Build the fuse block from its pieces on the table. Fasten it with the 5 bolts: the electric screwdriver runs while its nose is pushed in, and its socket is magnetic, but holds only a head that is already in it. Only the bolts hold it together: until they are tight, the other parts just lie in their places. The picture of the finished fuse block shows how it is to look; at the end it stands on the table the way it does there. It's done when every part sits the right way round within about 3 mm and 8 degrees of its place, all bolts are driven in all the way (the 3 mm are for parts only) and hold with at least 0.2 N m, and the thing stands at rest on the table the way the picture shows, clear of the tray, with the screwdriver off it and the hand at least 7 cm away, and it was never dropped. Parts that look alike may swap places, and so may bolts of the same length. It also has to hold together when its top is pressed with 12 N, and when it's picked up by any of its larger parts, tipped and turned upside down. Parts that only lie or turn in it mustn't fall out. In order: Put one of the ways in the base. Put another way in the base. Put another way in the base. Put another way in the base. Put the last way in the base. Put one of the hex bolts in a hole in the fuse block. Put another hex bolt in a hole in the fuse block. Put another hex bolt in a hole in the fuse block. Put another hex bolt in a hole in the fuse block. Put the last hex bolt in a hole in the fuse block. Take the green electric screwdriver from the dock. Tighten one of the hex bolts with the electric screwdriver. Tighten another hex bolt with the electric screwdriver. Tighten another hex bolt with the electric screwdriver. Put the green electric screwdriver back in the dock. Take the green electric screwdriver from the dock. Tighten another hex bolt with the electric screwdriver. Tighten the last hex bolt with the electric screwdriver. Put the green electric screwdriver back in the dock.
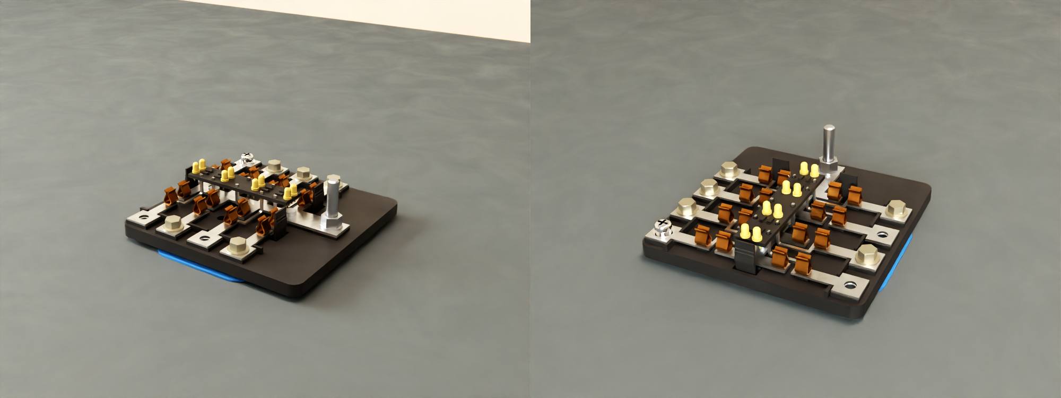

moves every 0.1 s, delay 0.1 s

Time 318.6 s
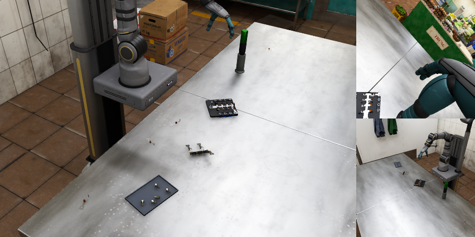C538 R539652580499600499585501448080t513490603i518589604m503589605e444624619

R500500499
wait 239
Ri499500500m500489500
Ri497500500m500467492
Ri496500500m501452473
Ri496500500m502460461
Rm502479465
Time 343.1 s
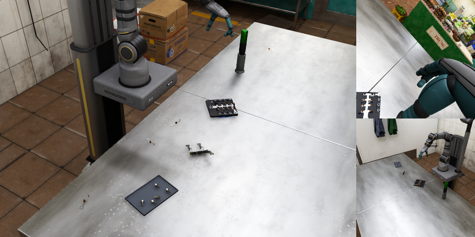C538 R539652580499600499585501448071t513490603i515589604m503558597e444624619

hold
hold
hold
hold
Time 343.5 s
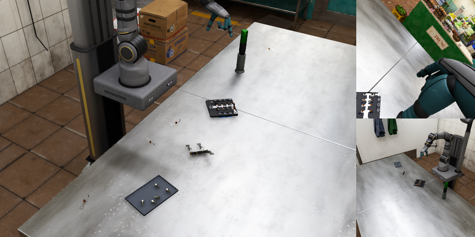C538 R539652580499600499585501448060t513490603i513588604m505537563e444624619

R500501499
R500505499e500506500
R500513499e500513500
R501522499e501523500
R501530499e501531500
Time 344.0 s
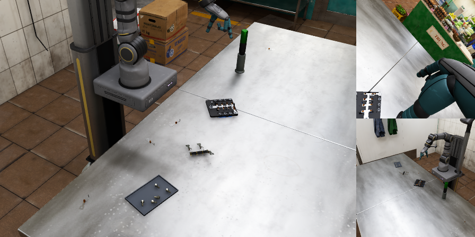C538 R539656580499600499585501448060t513490603i513588604m505537563e444628619

R501536499e501537500
R500540499e500542500
R500542500e500546499
R500542500e501549499
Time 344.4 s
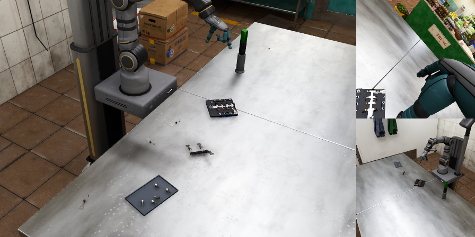C538 R539668579499600500585501448060t513490603i513588604m505537563e444638620

R500539500e502551499
R500534499e503550499
R500527499e503546499
R500518499e504538498
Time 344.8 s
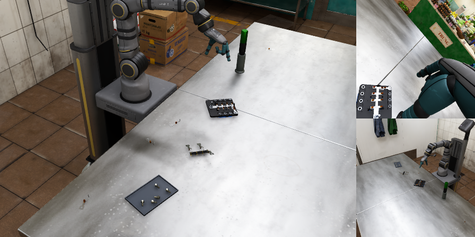C538 R539679580499600500585501448060t513490603i513588604m505537563e443645620

Re503528498
R500504499
R500501499
hold
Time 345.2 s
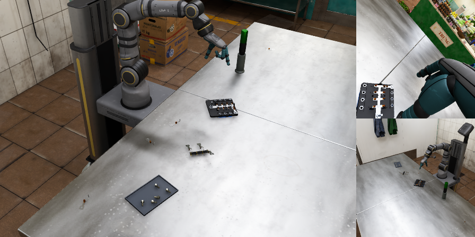C538 R539682580499600499585501448060t513490603i513588604m505537563e444655619

hold
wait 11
B500498500
B500492500
B500483500
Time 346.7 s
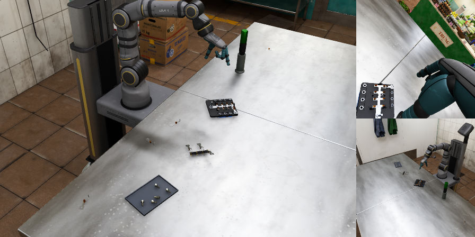C538 R539683580499600499585501448060t513490603i513588604m505537563e444655619

B500472500
B500462500
B500453500
B500445500
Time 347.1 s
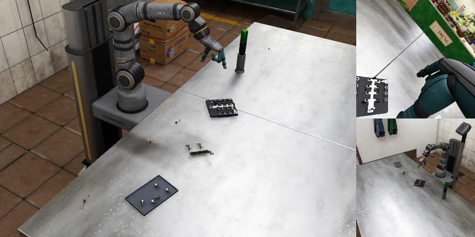C538 R532683569499600499585501448060t513490603i513588604m505537563e436655607

B500438500
B500433500
B500429500
B500426500
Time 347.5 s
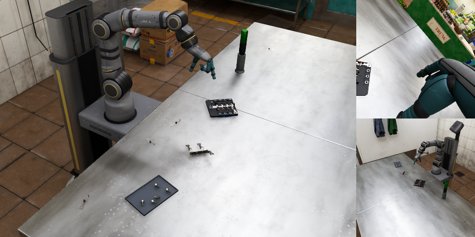C538 R519683548499600499585501448060t513490603i513588604m505537563e423655584

B500424500
B500425500
B500427501
B500430501
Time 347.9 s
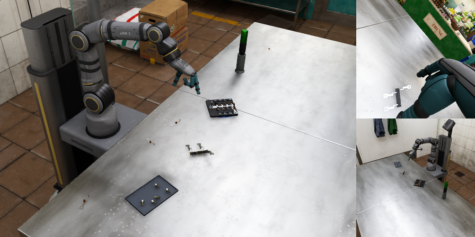C538 R504683522499600500585501448060t513490603i513588604m505537563e407655559

B500434500
B500440500
B500448500
B500457500
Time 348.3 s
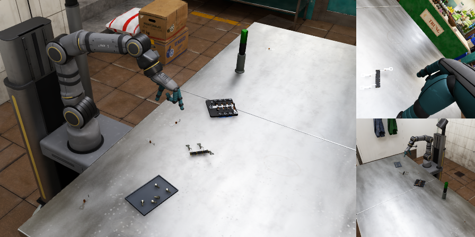C538 R492683502499600500585501448060t513490603i513588604m505537563e397655542

B500466500
B500475500
B500486500
hold
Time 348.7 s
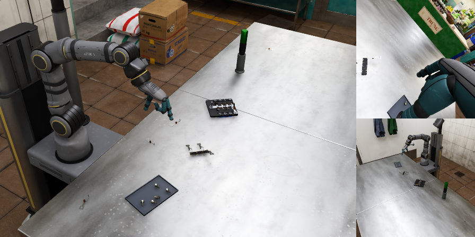C538 R484683489499600500585501448060t513490603i513588604m505537563e389655528

hold
hold
hold
hold
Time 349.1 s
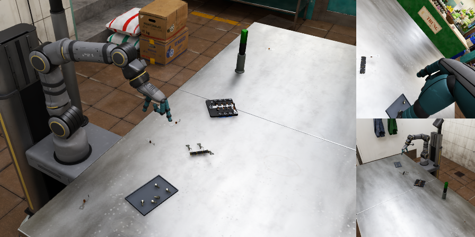C538 R484683489499600499585501448060t513490603i513588604m505537563e389655528

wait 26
R500499499
R501494499
R504488500500498500500t500502501i500497501
R514484501500492500500t500508501i500492501
R527484504501484499500t500511501i500488501
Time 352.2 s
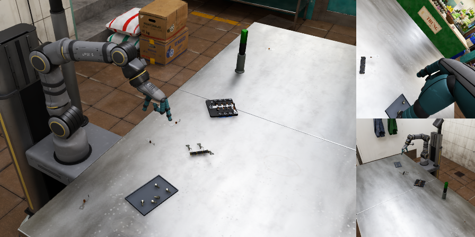C538 R484681489499600500586501448060t513490603i513587605m505537563e390655528

R544490506504474499500t500512501i500489500
R557495508507467498500
R564499507513463498500t500506499i500494499
R564501507519464497500t500503498i500490499
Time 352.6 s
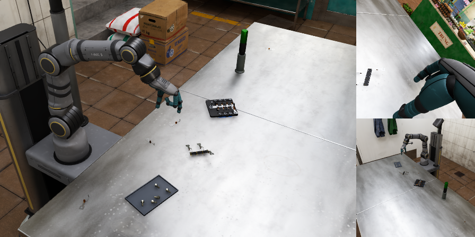C538 R499677492499600504597502475039t513504606i513573606m505537563e407655521

R559507506525468498500t500507499i500489500
R552516504529473499500t500510500i500488500
R543532502531481500500t500511500i500490500
R535547499531488502500t500511500i500495500
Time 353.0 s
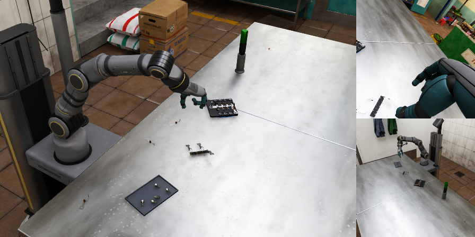C538 R518680495494596529599503511025t513511605i513560605m505537563e433669506

R529557499531493503500t500510500i500496500
R525561499529496504500t500501499i500496499
R520558500524498504500t500504499i501491498m500500498
R515553500518499503500t500508498i501489497m500500497
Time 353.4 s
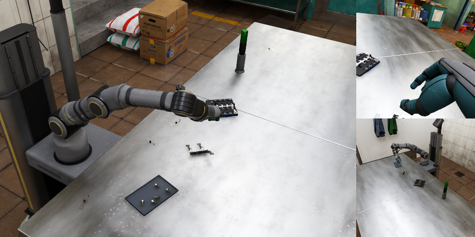C538 R526695496487583555598502520013t513520605i513555605m505537563e441681499

R509549500512499502500
R505546500m500500497
R502543500t500498501i499509502m500500502
R501538499
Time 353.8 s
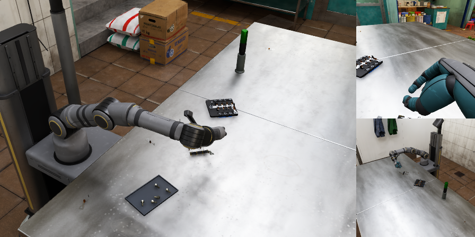C538 R530711497484572568598502522001t513527603i514545603m506537559e444688495

R500530499m500499503
R500521500m500500501
R499512500
hold
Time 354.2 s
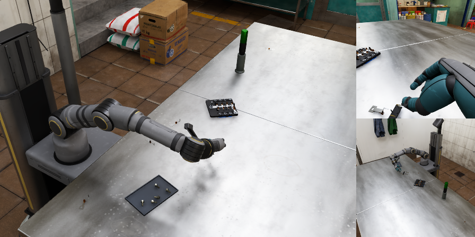C538 R530722497484571568598501522009t513524604i513554605m506536562e443688494

hold
hold
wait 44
R500501500
R500505501
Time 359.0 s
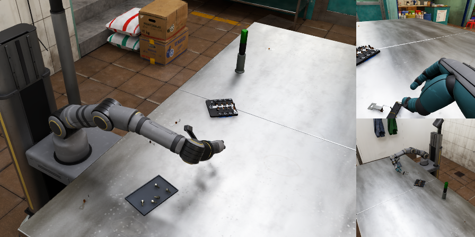C538 R530724497484572568598501522009t513524604i513555605m506537562e443688494

R501509501
R501512501
R501513501
R500513501
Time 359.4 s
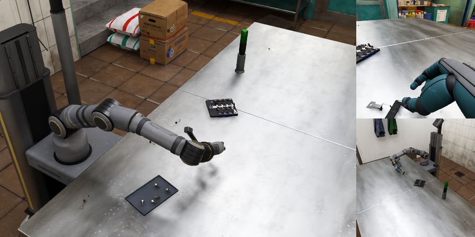C538 R530726497484572568598501522009t513524604i513555605m506537562e443688494

R500511500
R499510500
R500508499
hold
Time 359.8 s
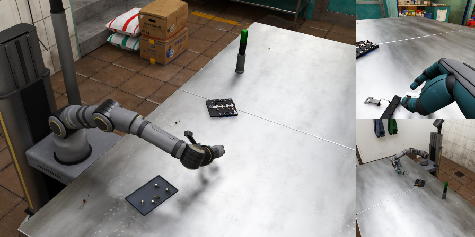C538 R531730498484572568598501522009t513524604i513555605m506537562e444689494

hold
hold
hold
hold
hold
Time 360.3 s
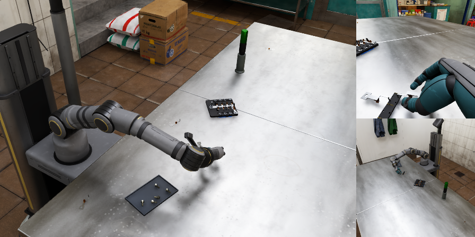C538 R531732497484572568598501522009t513524604i513555605m506537562e444689494

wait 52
R500498498501501500500
R500497496502502500500
R500496494503503500500
R500496493503503500500
R501496493503503500500
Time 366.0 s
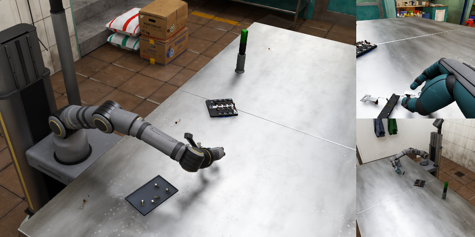C538 R531731496485570570598501520009t513524604i513555605m506537562e444689493

R501496493
R501496494502502501500
R500496494502502501500
R500495495503503501500
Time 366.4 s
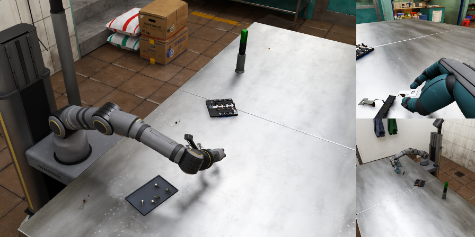C538 R531730494487568572598501517009t513524604i513555605m506537562e444690492

R500496495
R500497497502502500500
hold
hold
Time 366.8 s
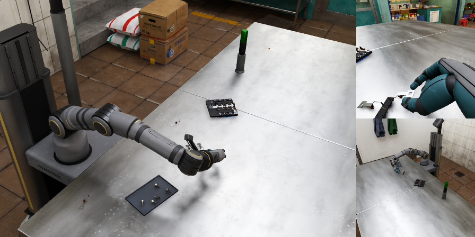C538 R531729493488566574599501515009t513524604i513555605m506537562e443691491

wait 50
Rt500504501i500497501
hold
Rt500504500i500496500
Rt500506500i501494500
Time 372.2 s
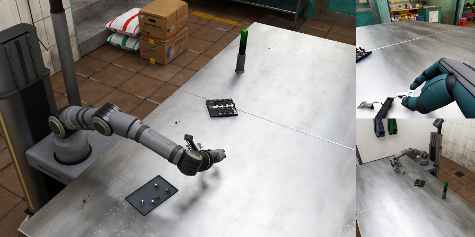C538 R531729493488566574599501514006t513526605i513553606m506537562e443691491

Rt500506500i501494500
Rt500503499i500497499
Rt500505497i500494497m500500498
Rt500507498i501493498m500500497
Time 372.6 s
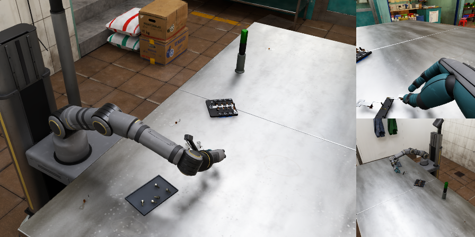C538 R531729493488566574599501514000t513530605i514548606m506537562e443691491

hold
Rm500500497
Rm500500497
hold
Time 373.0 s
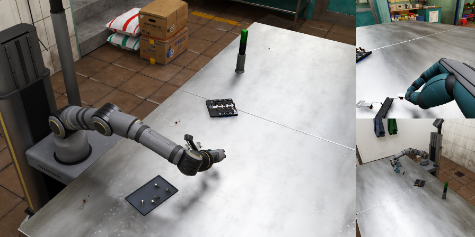C538 R531729493488566574599501514000t513535604i514544605m506537559e443691491

Rm500500498
hold
hold
hold
hold
hold
hold
hold
hold
hold
hold
hold
hold
hold
hold
hold
hold
hold
hold
hold
hold
hold
hold
hold
Rt500503499
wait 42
R500497500
R500495500
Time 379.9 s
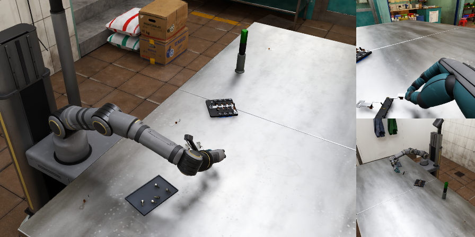C538 R531729493488566574599501514000t513535604i514544605m506537556e443691491

R500492500
R499491500
R499488500
R499484499
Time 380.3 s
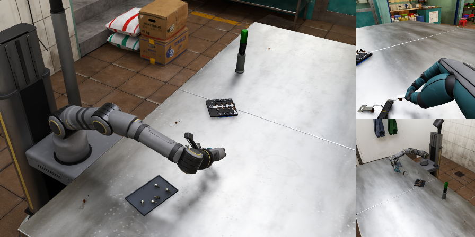C538 R531726493488566574599501514000t513535604i514544605m506537556e443690492

R500483499
R500484500
R500490500
R500494500
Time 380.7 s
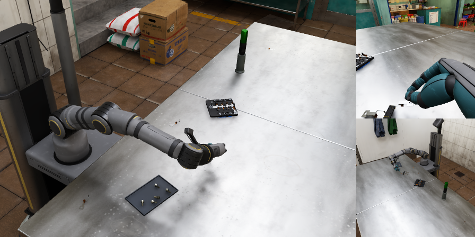C538 R531721493488566574599501514000t513535604i514544605m506537556e443689492

hold
hold
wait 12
B500503500
B500514500
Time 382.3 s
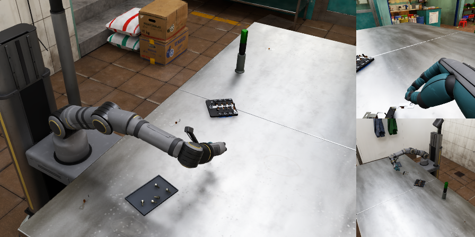C538 R531721493488566574599501514000t513535604i514544605m506537556e443689492

B500530500
B500546500
B500555500
B500557500
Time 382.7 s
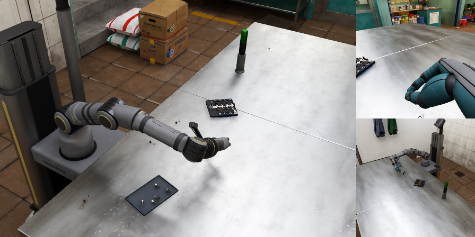C538 R538721504488566574599501514000t513535604i514544605m506537556e451689506

B500552500
B500542500
B500526500
hold
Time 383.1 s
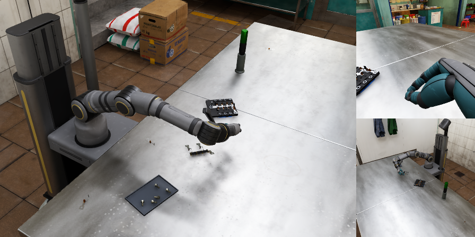C538 R548721520488566574599501514000t513535604i514544605m506537556e459689518

hold
hold
hold
hold
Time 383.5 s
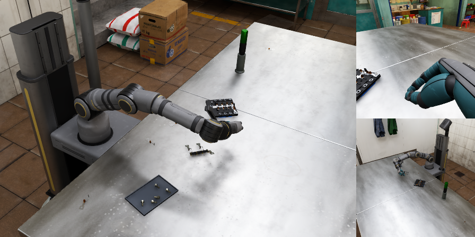C538 R549721521488566574599501514000t513535604i514544605m506537556e460689521

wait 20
R499498498499502502500t500500499i500500499m500500501
R497497495498505504500t500493500i499507500m500500504
R494496490496512509500t500487501i499513501m500500505
R490497484493518514500t500487501i499513501m500500502
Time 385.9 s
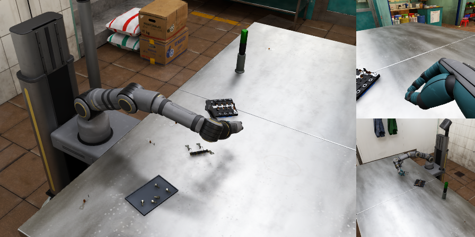C538 R548720521489567573599504511000t513532604i514547604m506537558e459687521

R486498478491525519500m500500502
R484499474489529523500t500495500m500500502
R483498472488532525500
R483498471487533526500
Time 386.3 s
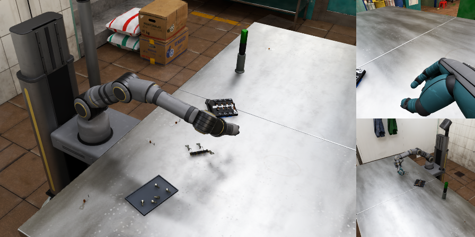C538 R544720514494572569595525483014t513521604i513558605m506537561e454677527

R483498471487534526500
R483498471487534527500
R484498471487534527500
R484498471487534527500
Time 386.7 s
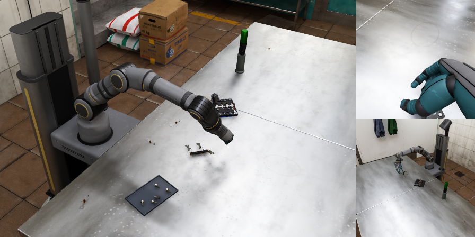C538 R539720505496579562575543450015t513520604i513558605m506537562e454674532

R485498473487532525500
R486499475488530524500
R489500479490525521500
R491501482492521518500
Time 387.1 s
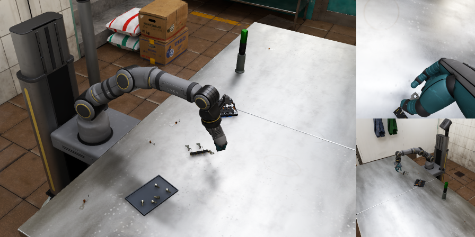C538 R534720495493586551533550420015t513520604i513558605m506537562e461681533

R494504488494514512500
R495507493497508507500
R497507497
R499504499500501501500
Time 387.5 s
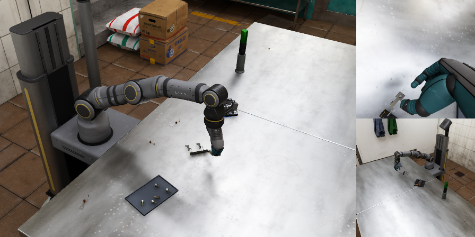C538 R532721491489588547513548413015t513520604i513558605m506537562e465688530

hold
hold
hold
hold
hold
